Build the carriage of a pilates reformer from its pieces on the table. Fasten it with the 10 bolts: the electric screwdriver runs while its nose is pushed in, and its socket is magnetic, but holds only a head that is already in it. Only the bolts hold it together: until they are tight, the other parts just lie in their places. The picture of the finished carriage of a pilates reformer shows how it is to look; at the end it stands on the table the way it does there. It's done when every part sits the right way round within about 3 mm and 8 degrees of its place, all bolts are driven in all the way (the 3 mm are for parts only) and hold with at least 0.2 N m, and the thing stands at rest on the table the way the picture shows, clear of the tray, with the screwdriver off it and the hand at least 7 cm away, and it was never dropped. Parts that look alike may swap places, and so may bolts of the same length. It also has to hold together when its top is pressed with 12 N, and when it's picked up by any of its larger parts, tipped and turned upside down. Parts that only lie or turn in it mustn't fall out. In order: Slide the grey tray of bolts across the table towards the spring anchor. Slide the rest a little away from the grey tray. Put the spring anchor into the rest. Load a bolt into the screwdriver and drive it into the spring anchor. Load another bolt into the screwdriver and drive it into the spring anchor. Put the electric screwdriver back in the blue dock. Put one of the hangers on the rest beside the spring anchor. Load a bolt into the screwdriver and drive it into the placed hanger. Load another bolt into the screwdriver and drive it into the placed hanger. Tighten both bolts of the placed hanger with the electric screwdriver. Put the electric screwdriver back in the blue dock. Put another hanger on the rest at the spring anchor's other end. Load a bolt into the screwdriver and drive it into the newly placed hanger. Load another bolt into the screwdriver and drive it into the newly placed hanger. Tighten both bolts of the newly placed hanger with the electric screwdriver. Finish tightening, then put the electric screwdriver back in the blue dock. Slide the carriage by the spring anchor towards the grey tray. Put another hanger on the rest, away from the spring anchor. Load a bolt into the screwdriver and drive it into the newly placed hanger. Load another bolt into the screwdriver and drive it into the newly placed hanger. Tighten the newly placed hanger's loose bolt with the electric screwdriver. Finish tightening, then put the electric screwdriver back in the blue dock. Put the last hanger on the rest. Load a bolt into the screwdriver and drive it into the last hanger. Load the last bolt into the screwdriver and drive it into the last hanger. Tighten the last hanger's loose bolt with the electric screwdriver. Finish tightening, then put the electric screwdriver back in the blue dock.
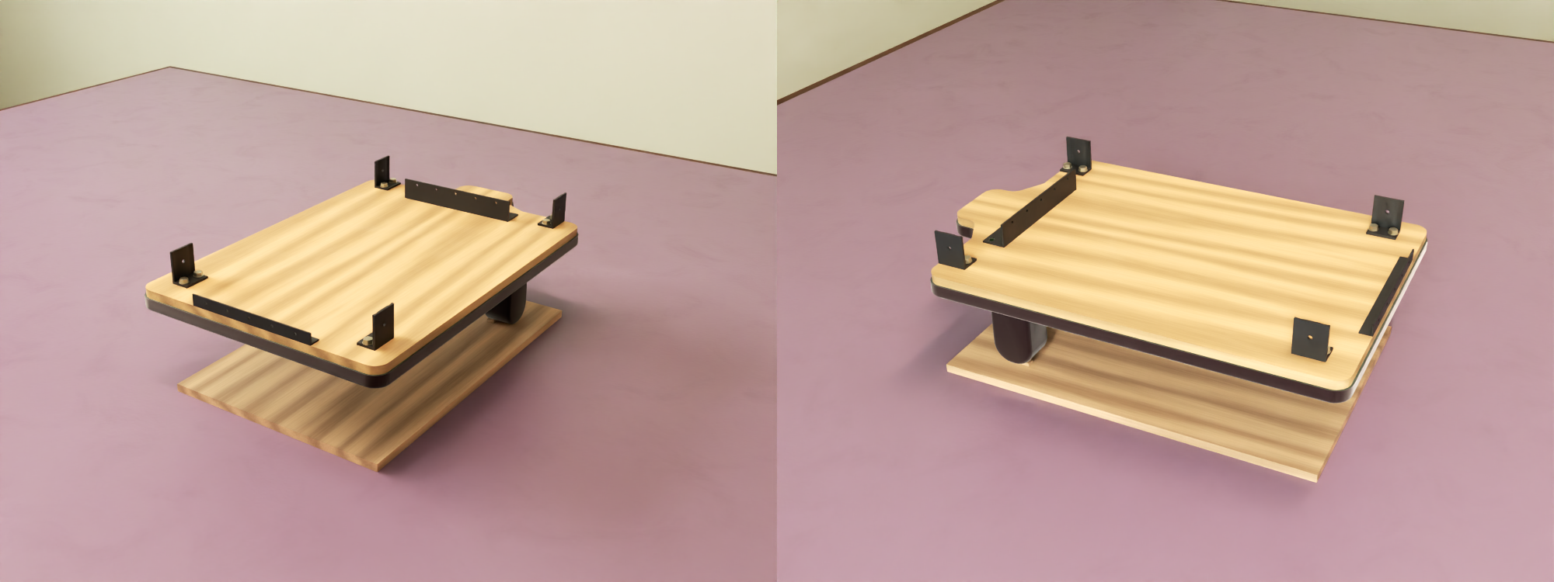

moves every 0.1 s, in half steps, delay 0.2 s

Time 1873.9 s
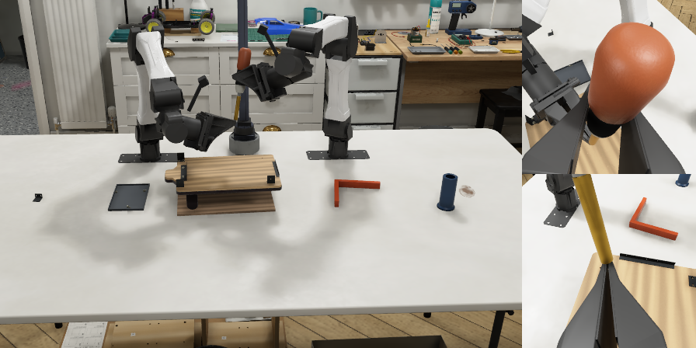C526 R478650647591530529537477410002 L480621658411539525538530587029

hold
R498358532506486440500
hold
R499372526505488446500 L495592452495486468500
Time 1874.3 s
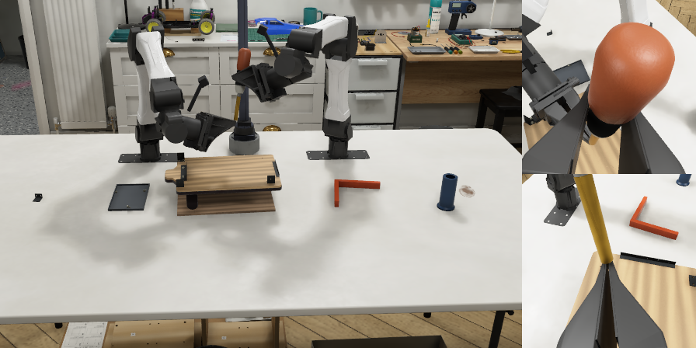C526 R478650648590531530537477410002 L479621658412539525538529588029

R502402520504490460500 L496554470493490481500
R502436511503494473500 L497516488491496493500
R501468502502498487500 L502482503491500505500
R501484497500500493500 L503466512491504512500
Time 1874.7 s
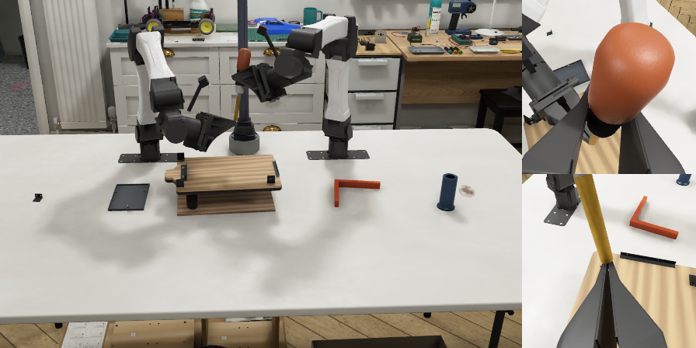C526 R478650647590531529537477410002 L479621658411539525538530588029

R502484496500500493500 L504468511
L503470510
L503472510
hold
